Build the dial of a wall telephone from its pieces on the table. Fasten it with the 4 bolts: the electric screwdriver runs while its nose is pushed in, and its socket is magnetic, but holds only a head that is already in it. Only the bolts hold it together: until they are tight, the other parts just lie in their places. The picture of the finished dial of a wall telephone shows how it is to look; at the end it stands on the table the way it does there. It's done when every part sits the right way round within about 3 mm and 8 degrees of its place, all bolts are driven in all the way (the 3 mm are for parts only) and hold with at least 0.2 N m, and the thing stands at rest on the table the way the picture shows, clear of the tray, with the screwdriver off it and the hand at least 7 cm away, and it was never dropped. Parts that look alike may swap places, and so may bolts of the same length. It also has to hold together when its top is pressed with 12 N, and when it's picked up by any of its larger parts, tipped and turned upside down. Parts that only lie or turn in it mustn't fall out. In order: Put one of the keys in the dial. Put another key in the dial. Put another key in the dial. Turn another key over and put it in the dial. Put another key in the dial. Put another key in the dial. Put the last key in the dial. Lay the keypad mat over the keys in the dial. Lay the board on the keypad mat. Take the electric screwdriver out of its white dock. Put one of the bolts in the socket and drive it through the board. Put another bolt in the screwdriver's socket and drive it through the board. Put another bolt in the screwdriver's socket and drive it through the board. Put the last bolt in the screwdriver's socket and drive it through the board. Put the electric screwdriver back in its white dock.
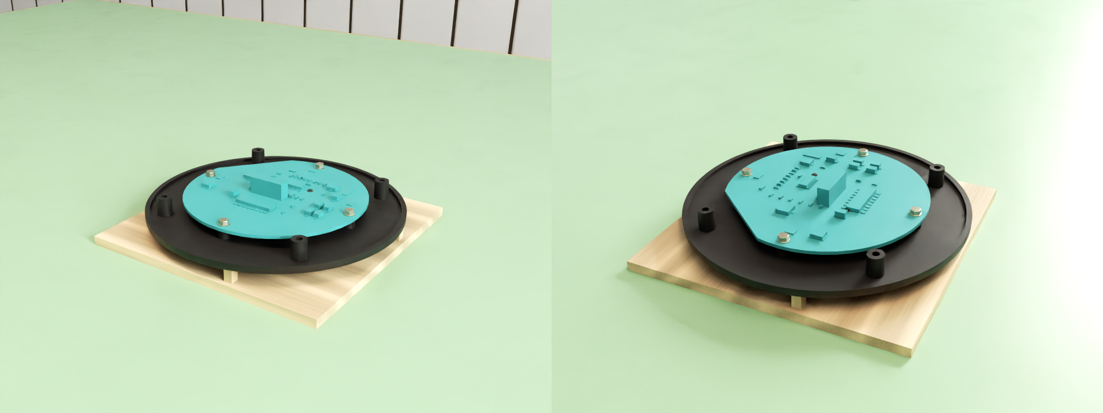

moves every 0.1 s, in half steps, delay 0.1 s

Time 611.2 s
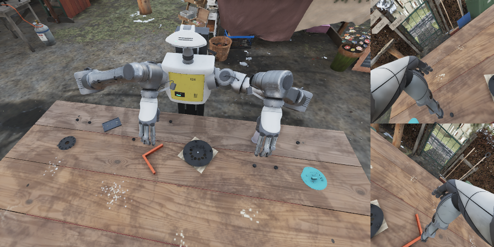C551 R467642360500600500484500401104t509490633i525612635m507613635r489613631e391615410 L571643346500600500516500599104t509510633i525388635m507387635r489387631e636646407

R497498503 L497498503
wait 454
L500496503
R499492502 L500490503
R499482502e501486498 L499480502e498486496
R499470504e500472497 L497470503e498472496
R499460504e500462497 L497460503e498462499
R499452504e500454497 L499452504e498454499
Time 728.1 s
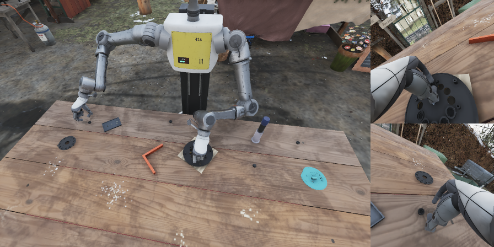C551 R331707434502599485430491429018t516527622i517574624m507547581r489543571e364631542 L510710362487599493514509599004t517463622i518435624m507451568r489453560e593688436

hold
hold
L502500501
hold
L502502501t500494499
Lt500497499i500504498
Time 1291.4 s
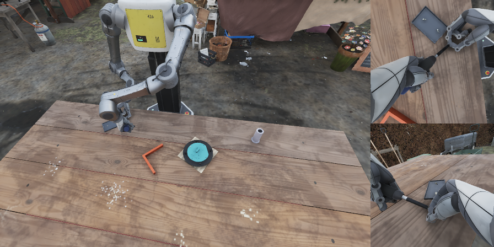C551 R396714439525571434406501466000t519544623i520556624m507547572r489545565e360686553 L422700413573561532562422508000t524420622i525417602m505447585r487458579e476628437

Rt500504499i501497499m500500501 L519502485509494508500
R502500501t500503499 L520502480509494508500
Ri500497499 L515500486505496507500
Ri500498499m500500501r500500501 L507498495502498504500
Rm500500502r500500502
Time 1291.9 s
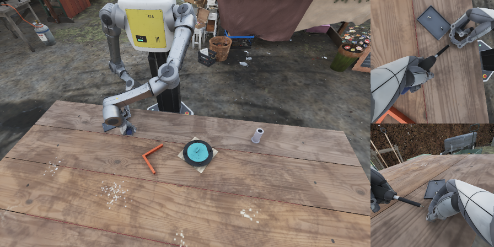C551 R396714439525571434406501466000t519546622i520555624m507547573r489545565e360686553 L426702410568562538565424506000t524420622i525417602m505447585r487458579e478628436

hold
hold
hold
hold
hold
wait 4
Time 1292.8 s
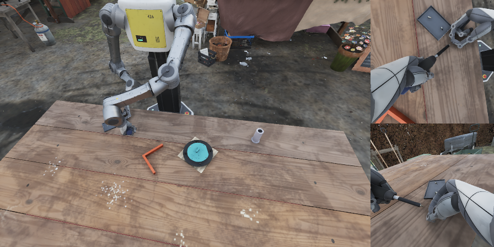C551 R396714439525571434406501466000t519546622i520555624m507547575r489545567e360686553 L426702410568562539565425506000t524420622i525417602m505447585r487458579e479628436

hold
hold
hold
hold
hold
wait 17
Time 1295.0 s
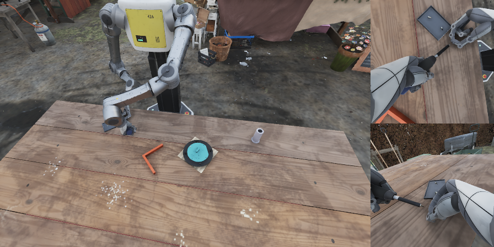C551 R396714439525571434406501466000t519546622i520555624m507547575r489545567e360686553 L426702410568562539565425506000t524420622i525417602m505447585r487458579e479628436

hold
hold
hold
hold
hold
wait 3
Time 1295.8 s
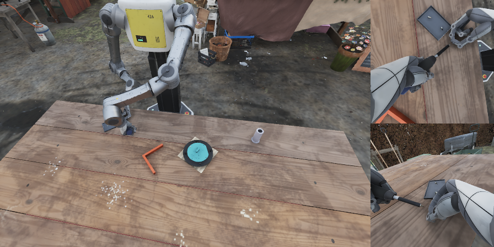C551 R396714439525571434406501466000t519546622i520555624m507547575r489545567e360686553 L426702410568562539565425506000t524420622i525417602m505447585r487458579e479628436

hold
hold
hold
hold
hold
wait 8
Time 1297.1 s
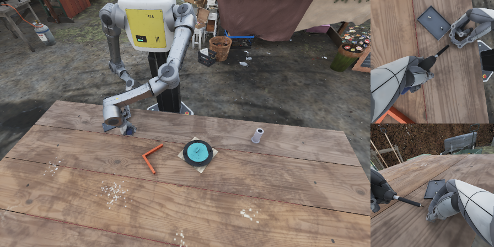C551 R396714439525571434406501466000t519546622i520555624m507547575r489545567e360686553 L426702410568562539565425506000t524420622i525417602m505447585r487458579e479628436

hold
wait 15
L503492500
L508476497497502500500
R502494501r500499501 L519458490494504500500
R496476502t500499499i500501499m500500502r500499502 L538446478490506499500
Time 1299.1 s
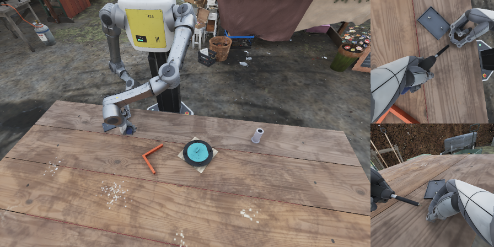C551 R396714439525571434406501466000t519546622i520555624m507547575r489545567e360686553 L427699409569562537565424506000t524420622i525417602m505447585r487458579e480628436

R486456501502498501500t499494500i499506500r500499503 L557442468484508497500
R466442499509490505500t499491500i499509500m500500502r500500504e459490486 L568446459481512497500
R448438499516482509500m499500502r500500503 L574454456480512496500
R438450498521476513500i499504500m499500502e417472470 L577460455480512496500e566464486
R439464497521474516500m500500502 L577462455480514496500
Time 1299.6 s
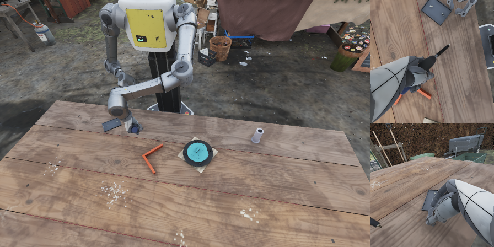C551 R388702439528577442410501457002t518538622i519564624m507547578r489544571e353684551 L443686398573565520564424513000t524420622i525417602m505447585r487458579e496620430

R442474497521472516500m500500502 L578464454480514496500
R445482499522472517500e414454467 L578470457480512496500
R445488499521472518500 L578472460480512496500
R445494499520472520500 L577474461481512497500
R446498498518472521500 L577476461481512497500
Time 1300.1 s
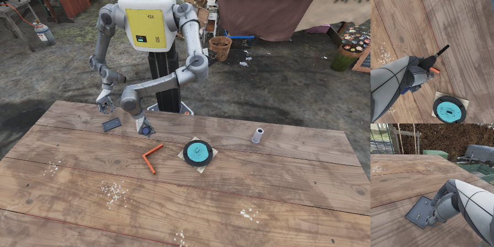C551 R374698439527589463422498438003t517537622i518565624m507547580r489544571e330673544 L461679386577564501562424519000t524420622i525417602m505447585r487458579e514613429

R449502498515476519500e436446476 L578476462481512497500
R456510499511482515500 L577478464481512497500i500506498
R467514501508488509500 L579480465480512496500
R485510502 L580484464481512497500
R496502502 L581486462481512497500
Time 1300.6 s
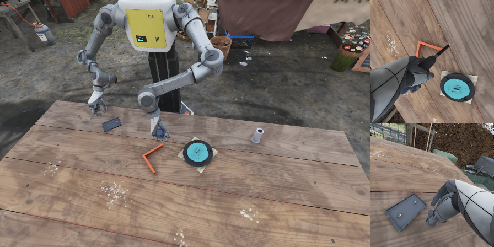C551 R361701439519596480436497423003t517537622i518565624m507547580r489544571e316661541 L484673374578559480562426526000t524420622i525417602m505447585r487458579e531608432

L581488465481512497500e554484521
L580490467483510498500
L580490467484510497500
L580494467484510497500
L580494467486510498500
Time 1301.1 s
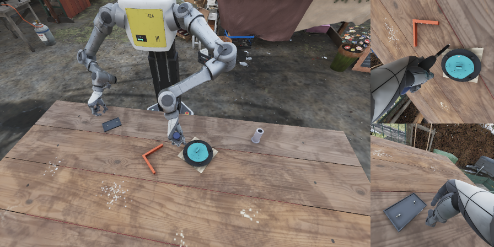C551 R361701439519596480436497423003t517537622i518565624m507547580r489544571e316660541 L505670363578552464562428531000t524420622i525417602m505447585r487458579e546605438

L581498465487508499500
L583502464489508498500
L585504461490506499500
L585512461494504500500
L578516462
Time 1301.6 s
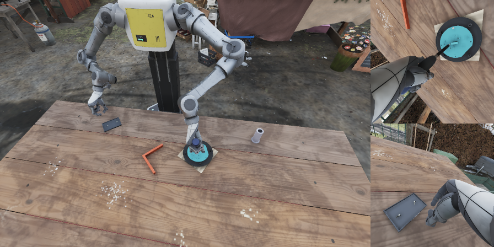C551 R361701439519596480436497423003t517537622i518565624m507547580r489544571e316660541 L525671353576546455563430534000t524420622i525417602m505447585r487458579e557605445

L559520472
L537516482
L515508495
Le497498495
Li500506498
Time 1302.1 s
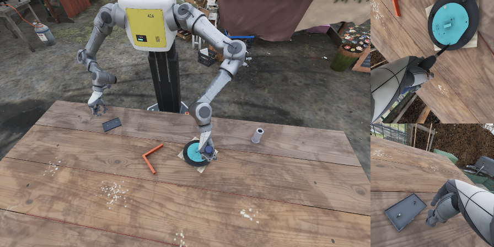C551 R361701439519596480436497423003t517537622i518565624m507547580r489544571e316660541 L538676346576546454563430534000t524420622i525417602m505447585r487458579e558607447

L499496502
hold
L499498502500500500500
hold
L499496504
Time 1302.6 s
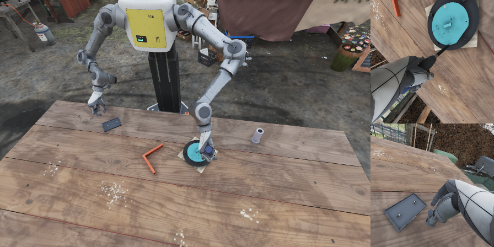C551 R361701439519596480436497423003t517537622i518565624m507547580r489544571e316661541 L538676346576545453563430534000t524420622i525417601m505447585r487458579e559606446

L499496504
hold
hold
hold
hold
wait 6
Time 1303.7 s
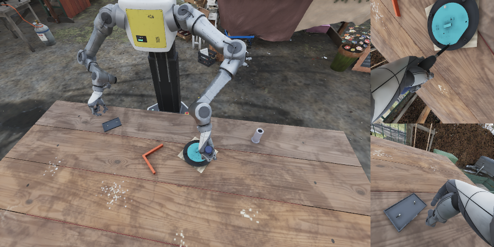C551 R361701439519596480436497423003t517537622i518565624m507547580r489544571e316661541 L538676346576545453563430534000t524420622i525417601m505447585r487458579e559606446

hold
hold
hold
hold
hold
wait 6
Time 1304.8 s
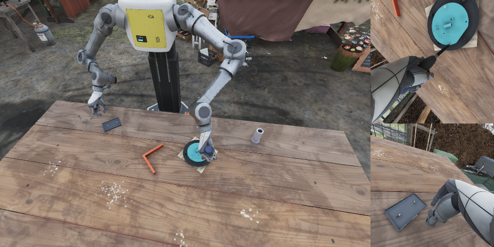C551 R361701439519596480436497423003t517537622i518565624m507547580r489544571e316661541 L538676346576545453563430534000t524420622i525417601m505447585r487458579e559606446

hold
hold
hold
hold
hold
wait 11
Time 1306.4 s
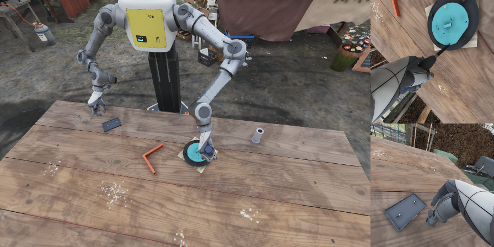C551 R361701439519596480436497423003t517537622i518565624m507547580r489544571e316661541 L538676346576545453563430534000t524420622i525417601m505447585r487458579e559606446

hold
hold
hold
hold
hold
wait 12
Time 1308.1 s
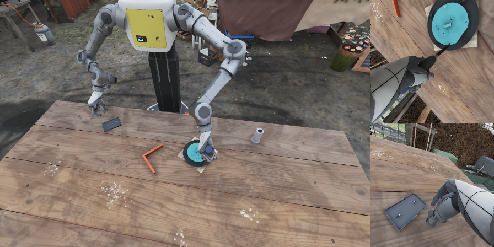C551 R361701439519596480436497423003t517537622i518565624m507547580r489544571e316661541 L538676346576545453563430534000t524420622i525417601m505447585r487458579e559606446

hold
hold
hold
hold
hold
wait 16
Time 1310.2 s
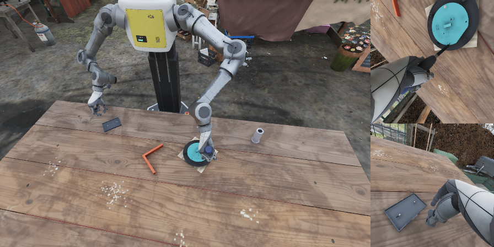C551 R361701439519596480436497423003t517537622i518565624m507547580r489544571e316661541 L538676346576545453563430534000t524420622i525417601m505447585r487458579e559606446

hold
hold
hold
hold
hold
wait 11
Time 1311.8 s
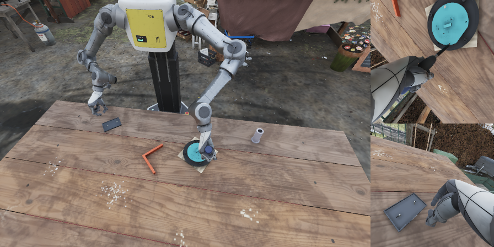C551 R361701439519596480436497423003t517537622i518565624m507547580r489544571e316661541 L538676346576545453563430534000t524420622i525417601m505447585r487458579e559606446

L499498502
L496502502
L496504502
L497506503
L499504502
L500502503
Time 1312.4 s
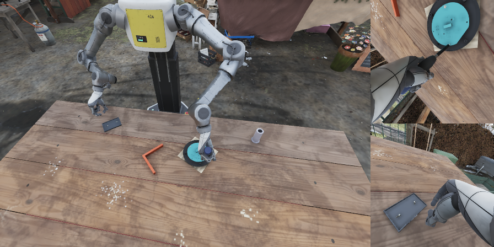C551 R361701439519596480436497423003t517537622i518565624m507547580r489544571e316661541 L538678346576545454563430534000t524420622i525417601m505447585r487458579e558607446

L500502503
L499502504
L499502502
L498502499
L498502499
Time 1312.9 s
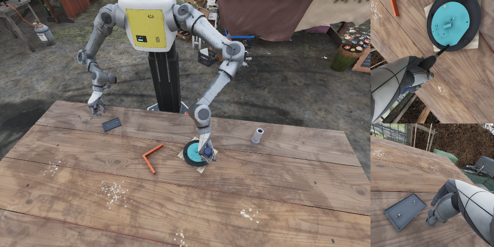C551 R361701439519596480436497423003t517537622i518565624m507547580r489544571e316661541 L538679345576546454563430534000t524420622i525417601m505447585r487458579e557608446

L498500499
L501496508494500500500m500501496
L503492524482500503500
L506490535470500503500
L510490540466500505500
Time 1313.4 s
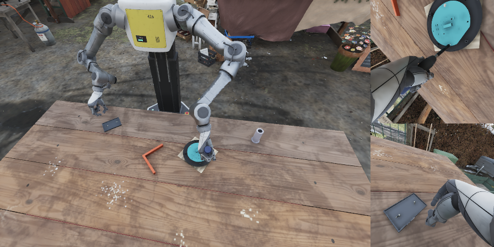C551 R361701439519596480436497423003t517537622i518565624m507547580r489544571e316661541 L538678348576543450563434540000t524420622i525417601m505447584r487458579e560609448

L508492542466500505500
L508492542466500505500i500506498
L505494534475500504500
L503496521
L499498510496500499500
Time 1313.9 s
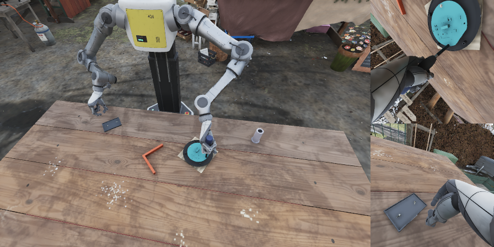C551 R361701439519596480436497423003t517537622i518565624m507547580r489544571e316661541 L540676356574532441566449555000t524420622i525417601m505447584r487458579e571614460

hold
hold
hold
hold
hold
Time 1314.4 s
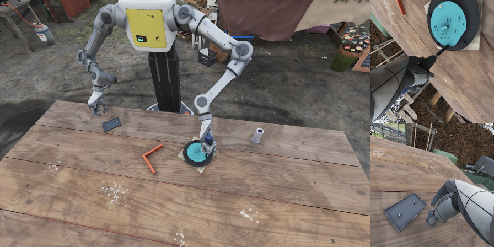C551 R361701439519596480436497423003t517537622i518565624m507547580r489544571e316661541 L540676357574531440566449555000t524420622i525417601m505447584r487459579e572615461

hold
hold
hold
hold
hold
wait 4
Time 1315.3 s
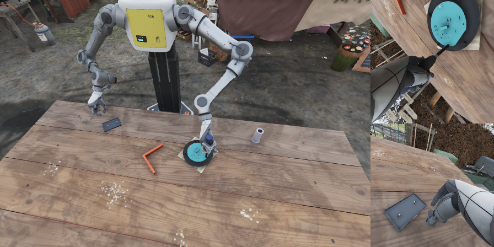C551 R361701439519596480436497423003t517537622i518565624m507547580r489544571e316661541 L540676357574531440566449555000t524420622i525417601m505447584r487459579e572615461

hold
hold
hold
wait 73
L500502503
L502506501
